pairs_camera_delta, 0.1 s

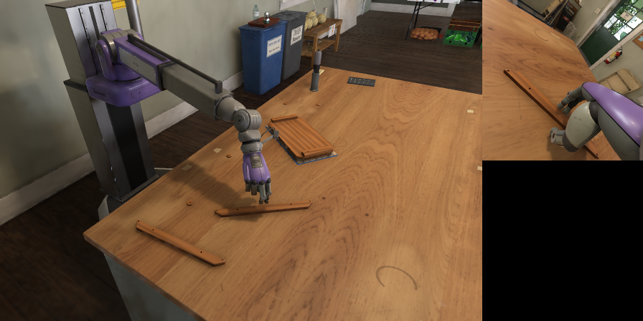R 62 104 980, 2 81 59, 23 57 -79, 37, tips 15 21 122, 24 74 123, 6 74 123, -8 31 78, -18 32 70. Base. Camera 698, -2 -82 -58

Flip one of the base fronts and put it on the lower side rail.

position x=+9 y=+19 z=-15 rotation rx=-0.3 ry=+4.7 rz=+3.4 grip=+1 thumb thumb_x=+0 thumb_y=+0 thumb_z=+0 middle middle_x=+0 middle_y=+0 middle_z=+0 ring ring_x=-1 ring_y=+0 ring_z=-1 little little_x=+0 little_y=+0 little_z=+1 | base forward=+0 left=+0 turn_left=+0.0
